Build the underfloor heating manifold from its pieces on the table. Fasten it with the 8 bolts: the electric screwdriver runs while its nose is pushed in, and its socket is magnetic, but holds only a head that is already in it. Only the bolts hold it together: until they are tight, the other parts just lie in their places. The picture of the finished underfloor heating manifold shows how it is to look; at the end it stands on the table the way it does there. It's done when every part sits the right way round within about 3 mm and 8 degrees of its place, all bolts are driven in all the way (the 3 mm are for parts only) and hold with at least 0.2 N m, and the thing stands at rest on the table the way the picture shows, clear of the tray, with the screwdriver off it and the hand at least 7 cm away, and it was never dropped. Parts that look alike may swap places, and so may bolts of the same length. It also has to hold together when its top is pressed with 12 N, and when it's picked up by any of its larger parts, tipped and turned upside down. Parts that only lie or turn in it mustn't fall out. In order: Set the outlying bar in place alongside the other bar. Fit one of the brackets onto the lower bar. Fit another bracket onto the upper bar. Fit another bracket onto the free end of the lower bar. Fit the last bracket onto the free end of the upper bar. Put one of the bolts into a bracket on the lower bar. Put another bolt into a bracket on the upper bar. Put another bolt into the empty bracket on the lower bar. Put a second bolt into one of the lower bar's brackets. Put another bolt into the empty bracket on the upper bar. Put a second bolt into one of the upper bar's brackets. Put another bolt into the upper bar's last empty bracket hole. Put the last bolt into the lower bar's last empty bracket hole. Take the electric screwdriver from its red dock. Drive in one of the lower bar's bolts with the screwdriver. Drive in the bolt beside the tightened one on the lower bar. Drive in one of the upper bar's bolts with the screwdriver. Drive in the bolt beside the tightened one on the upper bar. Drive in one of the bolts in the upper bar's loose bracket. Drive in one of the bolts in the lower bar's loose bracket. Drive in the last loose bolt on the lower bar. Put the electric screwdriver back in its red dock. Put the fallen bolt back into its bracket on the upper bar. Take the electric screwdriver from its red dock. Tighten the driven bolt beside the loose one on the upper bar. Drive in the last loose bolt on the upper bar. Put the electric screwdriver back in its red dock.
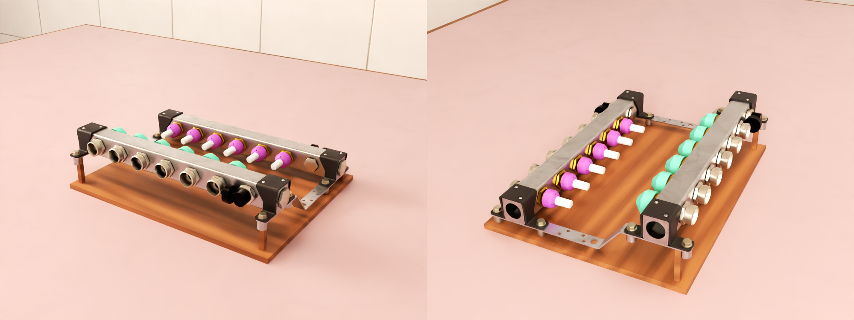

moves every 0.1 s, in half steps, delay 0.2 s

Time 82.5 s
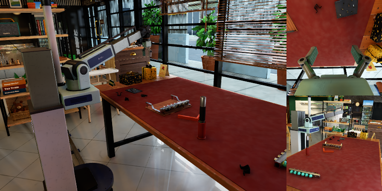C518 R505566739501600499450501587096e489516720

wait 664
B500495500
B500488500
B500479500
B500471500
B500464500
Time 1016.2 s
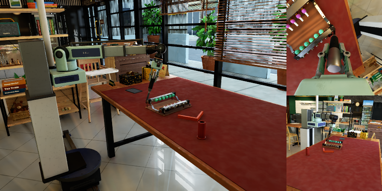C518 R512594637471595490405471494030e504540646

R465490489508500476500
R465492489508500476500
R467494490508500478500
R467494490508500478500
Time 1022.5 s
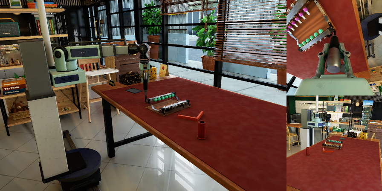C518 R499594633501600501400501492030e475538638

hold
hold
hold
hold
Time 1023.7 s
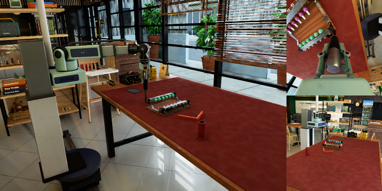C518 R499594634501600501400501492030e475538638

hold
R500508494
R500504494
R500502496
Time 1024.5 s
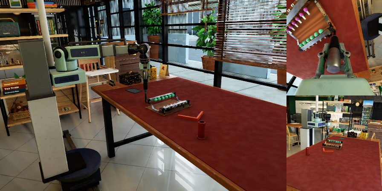C518 R499594633501600501400501493030e474538638

hold
hold
hold
hold
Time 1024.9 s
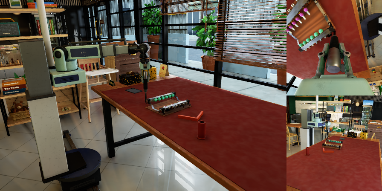C518 R499594633501600501400501493030e475538638

hold
hold
hold
hold
hold
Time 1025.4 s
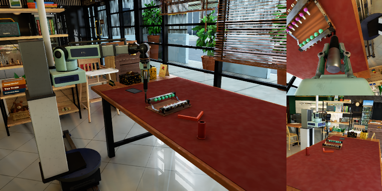C518 R499594633501600501400501493030e475538638

hold
hold
hold
hold
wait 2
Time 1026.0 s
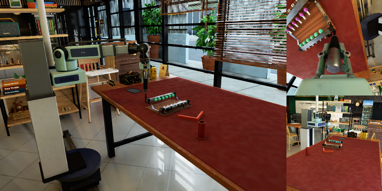C518 R499594633501600501400501493030e475538638

hold
hold
hold
hold
hold
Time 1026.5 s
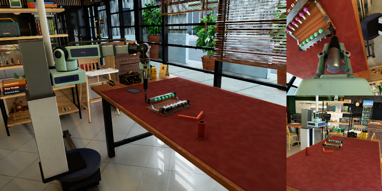C518 R499594633501600501400501493030e475538638

hold
hold
hold
hold
hold
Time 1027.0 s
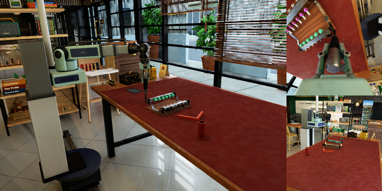C518 R499594633501600501400501493030e475538638

hold
hold
hold
hold
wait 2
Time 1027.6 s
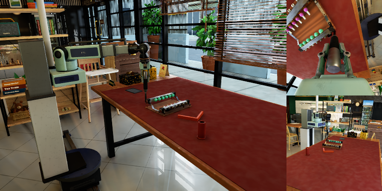C518 R499594633501600501400501493030e475538638

hold
hold
hold
hold
hold
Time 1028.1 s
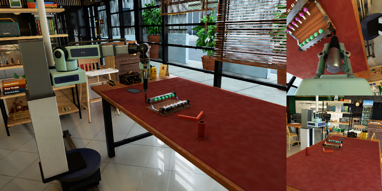C518 R499594633501600501400501493030e475538638

hold
hold
hold
hold
hold
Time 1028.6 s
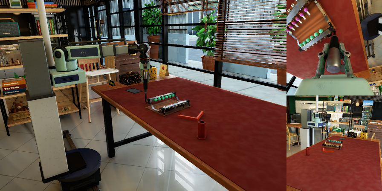C518 R499594633501600501400501493030e475538638

hold
hold
R503506492
R507508488
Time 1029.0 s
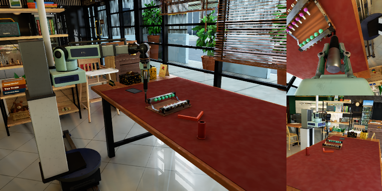C518 R499594633501600501400501493030e475538638

R509510487
R509510489
R507512490
hold
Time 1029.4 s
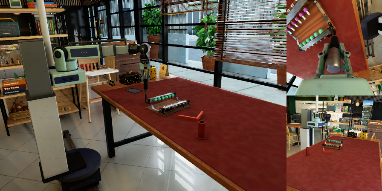C518 R499594633500600502400500493030e475538637

hold
R502510494
hold
hold
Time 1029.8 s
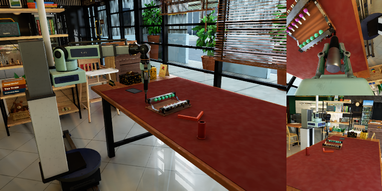C518 R500594632500600502400500493030e476538637

hold
hold
R504510496
hold
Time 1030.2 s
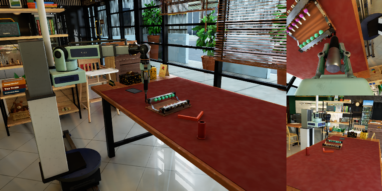C518 R499594632500600501400500493030e476538637

hold
hold
hold
hold
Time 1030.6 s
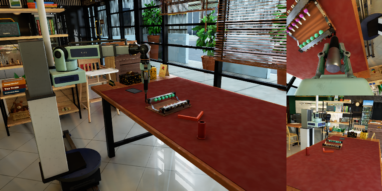C518 R500594632500600501400500493030e476538637

hold
hold
hold
hold
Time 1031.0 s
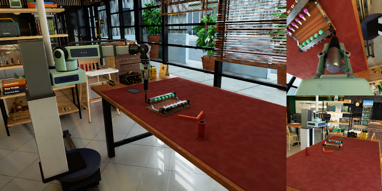C518 R500594632500600501400500493030e476538637

hold
hold
hold
hold
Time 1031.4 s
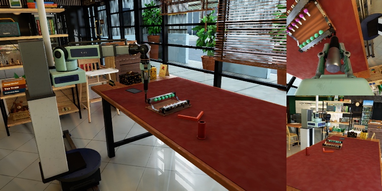C518 R500594632500600501400500493030e476538637

hold
hold
hold
hold
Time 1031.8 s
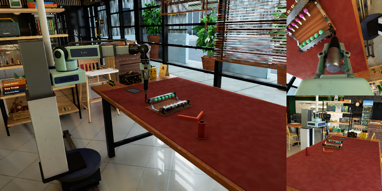C518 R500594632500600501400500493030e476538637

hold
hold
hold
hold
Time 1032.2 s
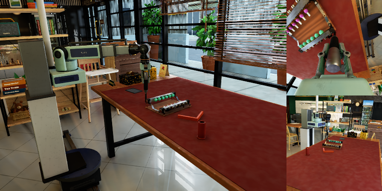C518 R500594632500600501400500493030e476538637

R504508496
R504504496
R502502496
R502500496
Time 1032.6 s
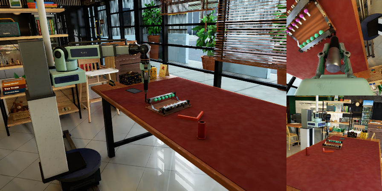C518 R500594632500600501400500493030e476538637

R502500496
hold
hold
hold
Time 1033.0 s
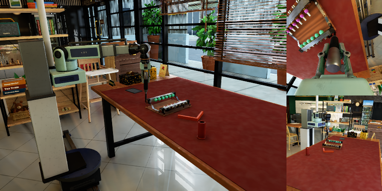C518 R500594632500600501400500493030e476538637

hold
hold
hold
hold
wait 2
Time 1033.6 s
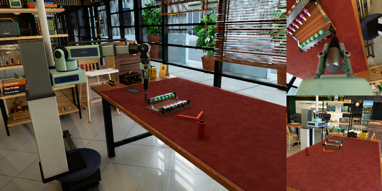C518 R500594632500600501400500493030e476538637

hold
hold
hold
hold
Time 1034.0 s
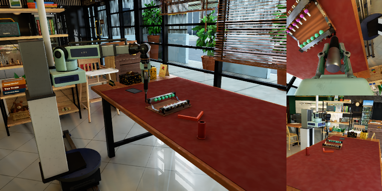C518 R500594632500600501400500493030e476538637

hold
hold
hold
hold
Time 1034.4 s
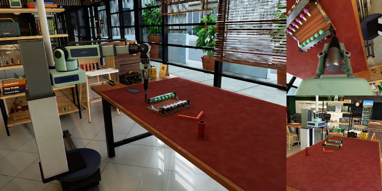C518 R500594632500600501400500493030e476538637

hold
hold
hold
hold
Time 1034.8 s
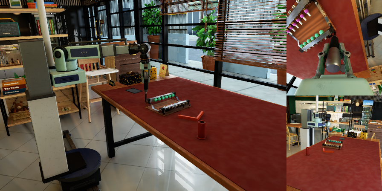C518 R500594632500600501400500493030e476538637

hold
hold
hold
hold
hold
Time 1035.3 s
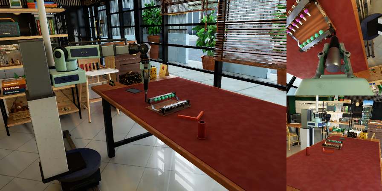C518 R500594632500600501400500493030e476538637

hold
hold
hold
hold
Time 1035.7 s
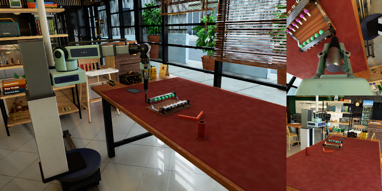C518 R500594632500600501400500493030e476538637

hold
hold
hold
hold
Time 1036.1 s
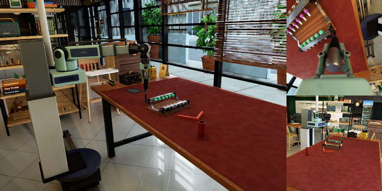C518 R500594632500600501400500493030e476538637

hold
hold
hold
hold
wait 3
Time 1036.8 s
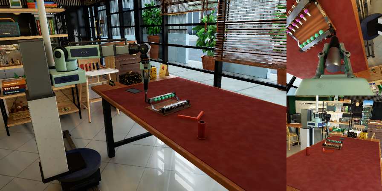C518 R500594632500600501400500493030e476538637

hold
hold
hold
R504506494
R507508488
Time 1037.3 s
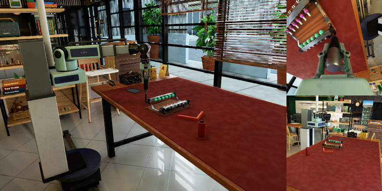C518 R500594632500600501400500493030e476538637

R509508485
R509510487
R507512488
hold
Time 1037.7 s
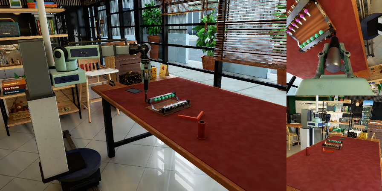C518 R500594631499600502400499493030e477538636

hold
R505510492
hold
R504510494
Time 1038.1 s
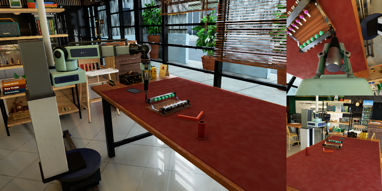C518 R500595631499600502400499492030e477538635

hold
hold
hold
hold
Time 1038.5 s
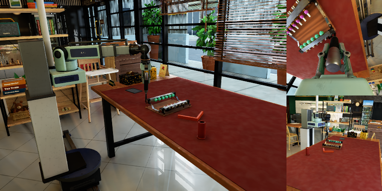C518 R500595631499600502400499492030e477539635

hold
hold
hold
hold
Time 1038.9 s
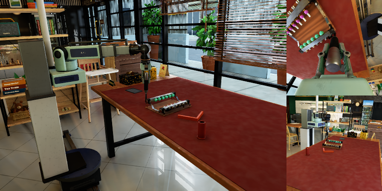C518 R500595631499600502400499492030e477539635

hold
hold
hold
hold
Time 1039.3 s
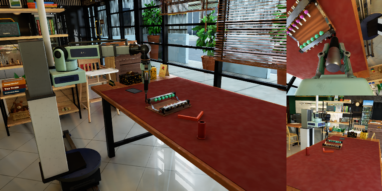C518 R500595631499600502400499492030e477539635

hold
hold
hold
hold
